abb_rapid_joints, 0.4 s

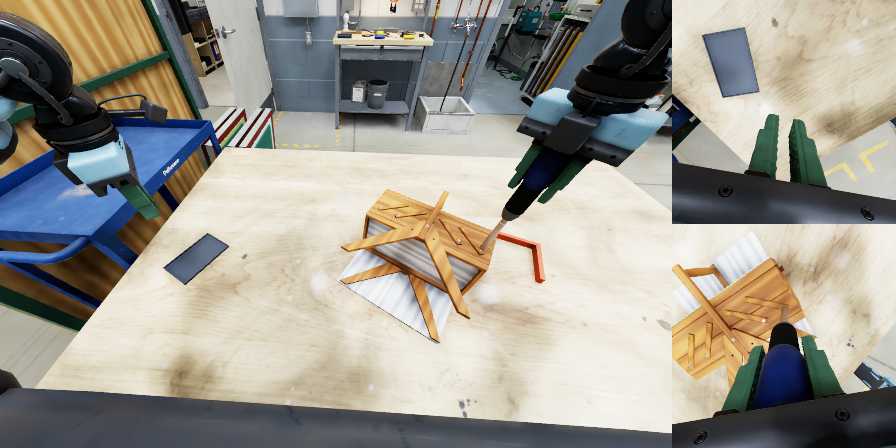R joints 146 51 -101 101 -70 98 100, 485 -283 328, 0 -1 -100, -77 -64 0, 34. L joints 125 64 -79 111 -80 105 -2, 452 337 282, 0 0 -100, -77 -64 0, 12. Torso joints 403. Base. Head 3 48. Camera 194 4 546, 67 4 -74, 5 -100 0
T_ROB_R: MoveAbsJ [146.4,51.4,-101.2,101.5,-70.2,98.2,100.0], vmax, fine, tool0;
T_ROB_R: g_MoveTo 34.0;
T_ROB_L: MoveAbsJ [125.0,64.2,-79.3,111.0,-79.9,105.3,-1.6], vmax, fine, tool0;
T_ROB_L: g_MoveTo 11.8;
Set_torso [403.1];
Set_base [0.0,0.0,0.0];
Set_head [3.1,47.8];

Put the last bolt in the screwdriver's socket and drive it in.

T_ROB_R: MoveAbsJ [146.2,51.5,-101.3,101.6,-70.4,97.9,99.9], vmax, fine, tool0;
T_ROB_R: g_MoveTo 24.3;
T_ROB_L: MoveAbsJ [125.0,64.1,-79.3,110.9,-79.9,105.3,-1.6], vmax, fine, tool0;
Set_base [0.0,-0.1,0.0];
